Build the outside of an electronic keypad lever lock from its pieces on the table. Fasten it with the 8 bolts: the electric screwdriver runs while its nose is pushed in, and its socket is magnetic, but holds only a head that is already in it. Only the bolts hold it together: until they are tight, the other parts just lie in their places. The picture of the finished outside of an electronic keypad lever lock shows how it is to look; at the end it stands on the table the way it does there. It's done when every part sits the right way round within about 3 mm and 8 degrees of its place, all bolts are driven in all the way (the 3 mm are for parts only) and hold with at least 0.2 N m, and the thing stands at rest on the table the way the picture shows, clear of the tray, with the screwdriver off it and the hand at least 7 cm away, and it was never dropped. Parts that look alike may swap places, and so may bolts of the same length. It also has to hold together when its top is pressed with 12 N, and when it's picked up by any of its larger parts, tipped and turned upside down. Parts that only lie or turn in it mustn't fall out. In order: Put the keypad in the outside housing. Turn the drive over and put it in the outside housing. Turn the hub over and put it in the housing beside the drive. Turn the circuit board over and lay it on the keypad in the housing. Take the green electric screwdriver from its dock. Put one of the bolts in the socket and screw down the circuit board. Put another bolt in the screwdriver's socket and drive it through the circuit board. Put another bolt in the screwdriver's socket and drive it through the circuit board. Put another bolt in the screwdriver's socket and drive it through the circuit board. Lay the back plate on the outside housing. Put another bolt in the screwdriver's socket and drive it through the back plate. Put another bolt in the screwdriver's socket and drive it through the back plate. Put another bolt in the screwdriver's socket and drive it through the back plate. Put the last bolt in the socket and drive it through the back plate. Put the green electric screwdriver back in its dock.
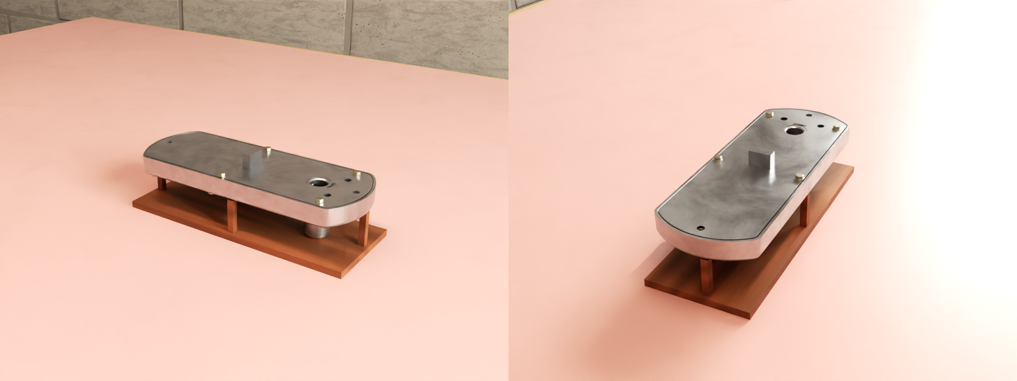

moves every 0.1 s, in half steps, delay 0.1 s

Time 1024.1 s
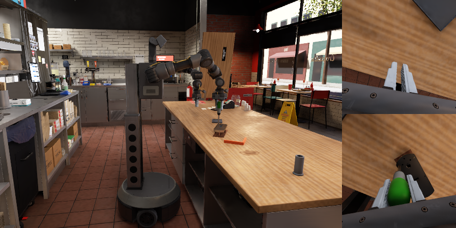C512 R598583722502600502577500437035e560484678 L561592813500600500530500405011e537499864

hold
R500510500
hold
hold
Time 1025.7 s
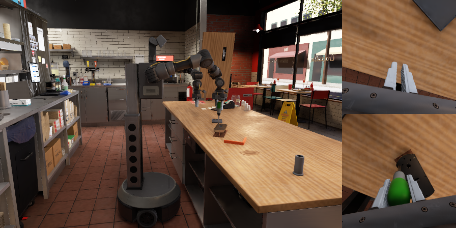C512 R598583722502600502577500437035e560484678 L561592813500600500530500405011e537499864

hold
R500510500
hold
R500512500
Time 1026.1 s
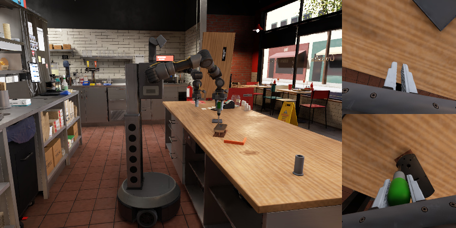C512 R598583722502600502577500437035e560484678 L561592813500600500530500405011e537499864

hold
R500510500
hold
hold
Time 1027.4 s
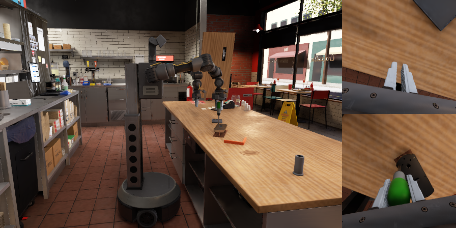C512 R597584722503600501577498437035e562493675 L561592814500600500530500405011e537499864

hold
hold
R500510500
hold
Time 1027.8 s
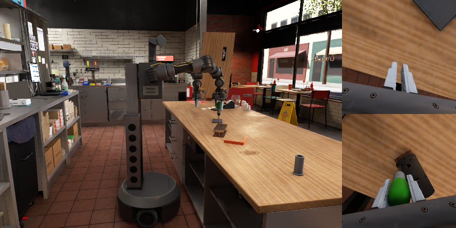C512 R598584722502600502577500436035e563494673 L561592813500600500530500405011e537499864

hold
R500510500500498500500
R500508500500496500500
R500506500500494500500
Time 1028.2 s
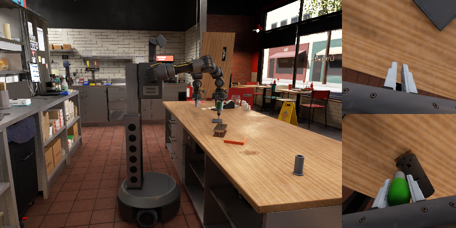C512 R598584722502600502577500437035e563494673 L561592813500600500530500405011e537499864

R501500498500494500500
R501494498500494500500
R501490498500494500500
R500490500
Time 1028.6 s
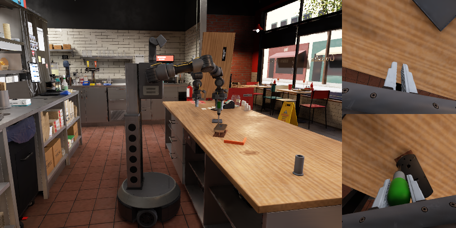C512 R598583722502600503580500440035e562493673 L561592813500600500530500405011e537499864

R500488500
hold
R497492501
hold
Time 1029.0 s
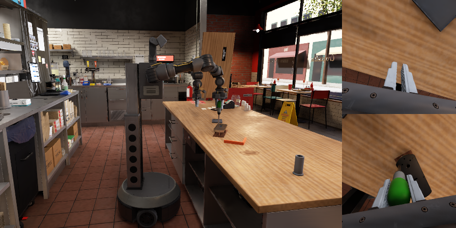C512 R598581722502600502581500441035e562492673 L562592813500600500530500405011e537498864

hold
hold
hold
hold
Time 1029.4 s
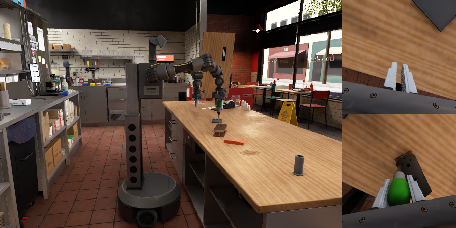C512 R598581722502600502581500441035e562491673 L562593813500600500530500405011e537498864

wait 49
R500494500
R500490500
R500482500
R500474500
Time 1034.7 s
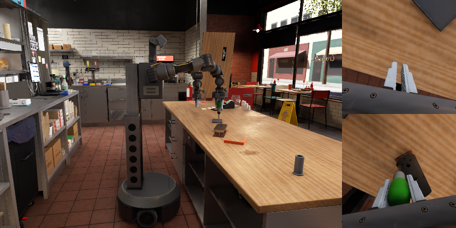C512 R598580722502600502581500441035e562491673 L562593813500600500530500405011e537499864

R500468500
R498466499
R498470499
R498480499
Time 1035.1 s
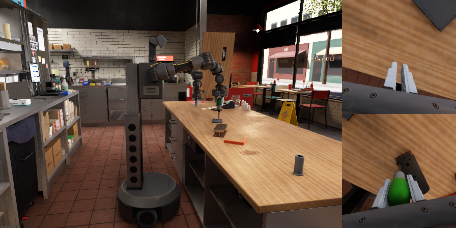C512 R598575722502600502581500441035e561488673 L562593813500600500530500405011e537499864

R500486500
hold
R500494500
hold
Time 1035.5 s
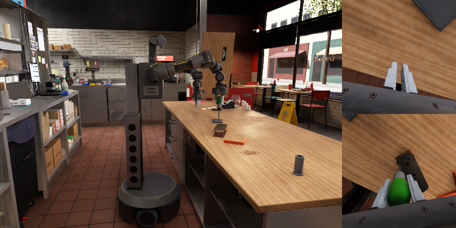C512 R598572722502600502581500441035e561486673 L562593813500600500530500405011e537499864

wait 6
R499496497 B500500497
R499496486500502500500 L506500489500504500500 B500500484
R495498463502508501500 L518500471500508500500 B500500466
R492500436502512501500 L531498448500512500500 B500500453
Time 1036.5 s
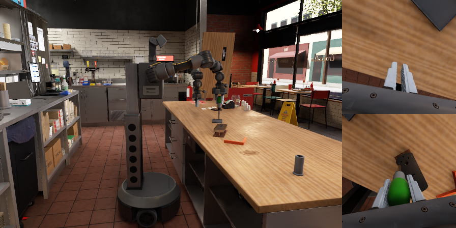C512 R597572720502600502580499440035e560486671 L563593812500600499528499404011e540499862

R488500430502512501500 L529496443500512500500 B500500453
R492498461 L514496467 B500500466
R502496517500498500500 L491498516501496498500
R513494564498490499500 L478502556498490499500
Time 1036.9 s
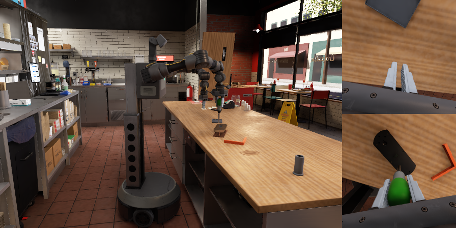C512 R592572690502600503567501426035e549485647 L575592787500600500509500400011e559499842

R515494577496488500500 L475504566498488499500e470496550
R512496552498490499500 L482502545500490500500
R506500517 L491498513
hold
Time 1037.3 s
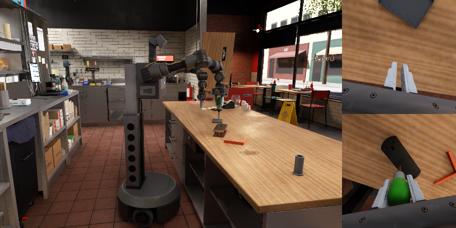C512 R594572702502600501571499430035e551486657 L572593798500600499515499401011e555498849

L498496495500500500500
L499500502
hold
hold
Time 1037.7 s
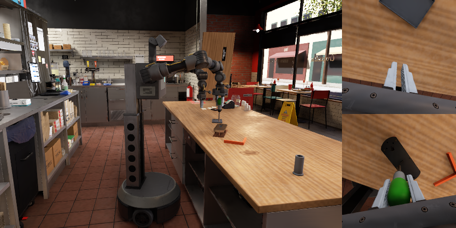C512 R594572701503600503572500430035e551486657 L571592797500600500516500401011e554498850

hold
hold
hold
hold
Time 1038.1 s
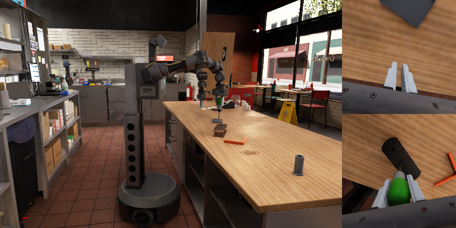C512 R594572701502600503572500430035e551486658 L571592797500600500516500401011e554498850

hold
hold
hold
hold
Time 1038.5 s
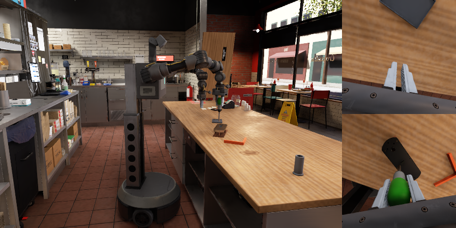C512 R594572702502600503572500430035e551486658 L571593797500600499516499401011e554498850

hold
R499498502
hold
hold
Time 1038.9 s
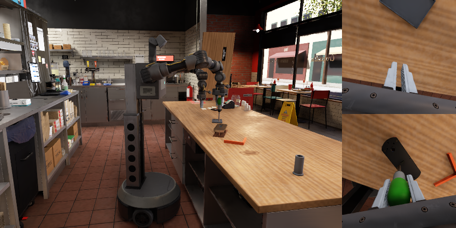C512 R594572702503600503572500430035e551486658 L571593797500600500516499401011e554498850

hold
hold
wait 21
L504502505502506501500
L513504514504514502503
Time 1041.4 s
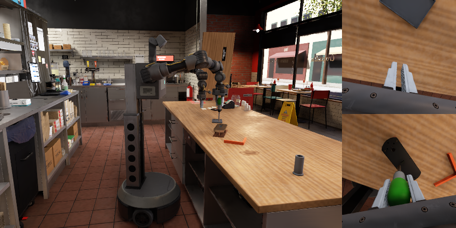C512 R594572702503600503572500430035e551486658 L571593797500600500516500401011e554498850

L528510524506528506500
L544516536509544509500
L561524547511560513495
L571528557514572517494
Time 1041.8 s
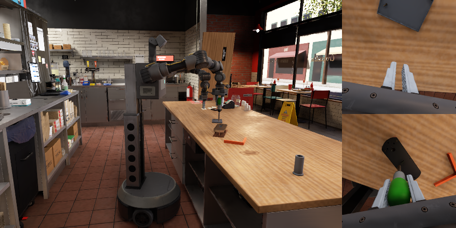C512 R594572702503600503572500430035e551486658 L578595803496600505493504400014e555499848

L577530563512578520500e532504442
L576530565510580524500
L574532561508574523500
L569536556506566522500
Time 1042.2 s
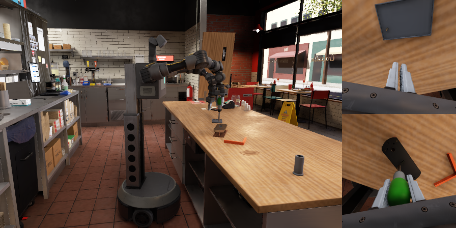C512 R594572702503600503572500430035e551486658 L593601815487598516443506418006e561500838

L561536547505550516500
L547536535504534514500e521548445
L529530523503518506500
L514522512
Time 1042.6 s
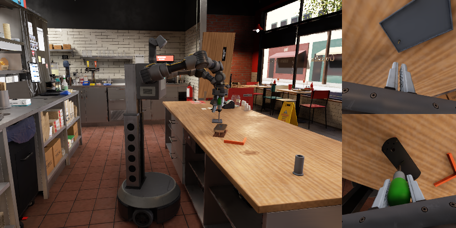C512 R594572702503600503572500430035e551487658 L604609824482595524420500440006e567507825

L506506506501502498500
L501506503
L499504502
hold
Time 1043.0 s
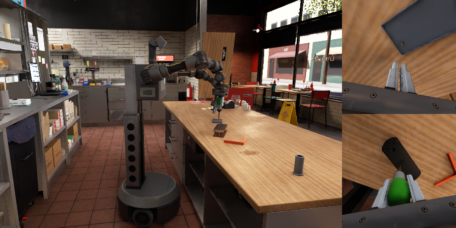C512 R594572702503600503572500430035e550487658 L605611825482595525419500441006e568511822

hold
hold
hold
hold
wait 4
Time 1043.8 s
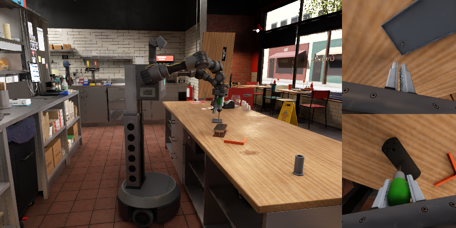C512 R594572702502600503572500430035e550487658 L605611825482595525419500441006e567511822

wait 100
L501502498
L502508496500502500500
L503516495500506500500e502522496
L504522493500508500500
L504528493500508500500
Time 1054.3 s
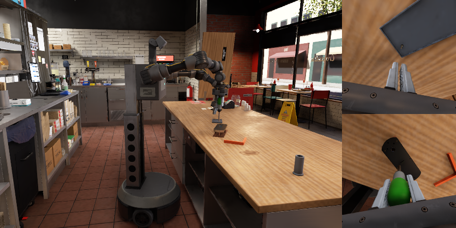C512 R594572702503600503572500430035e550487658 L606613824483595525418500443006e568513822

L505530491500508500500
L507524492500506500500
L505514496500504500500
L503508499
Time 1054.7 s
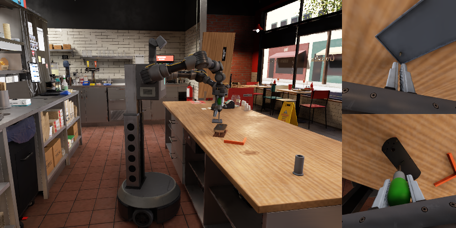C512 R594572702503600503572500430035e550487658 L607618823484595526415500447006e568518819

L501506498500502500500
hold
hold
hold
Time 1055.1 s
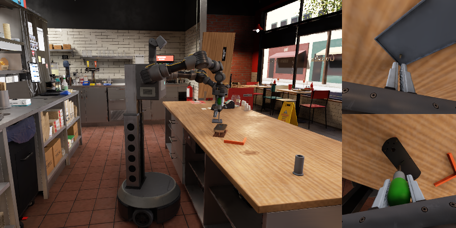C512 R594572702502600503572500430035e550487658 L607620822484595526415500448006e568519817

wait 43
L500502500
L500510500
L500518500500498500500e498522499
L498524499
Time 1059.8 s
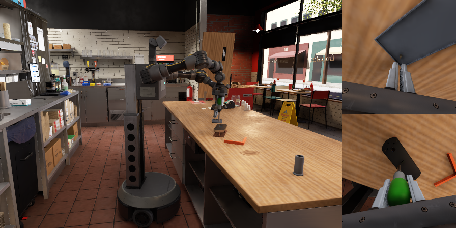C512 R594572702503600503572500430035e550487658 L607620822484595526415500448006e569520817

L498524499
L500516496
L501510494
L503502490498500499500
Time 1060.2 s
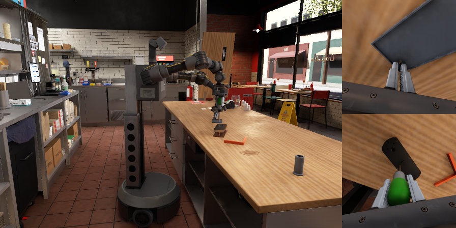C512 R594572702502600503572500430035e550488658 L607625822483595526415500447006e568525816

L503500490496500495500
L500502491485500490500
L501502494476500485500
L499504497471500482500
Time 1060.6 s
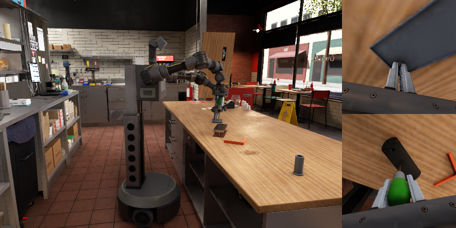C512 R594572701502600503572500430035e550488658 L608625820486596522415500447006e568524819

L499504497471500482500
L500504500474500486500
L500502500481500489500
hold
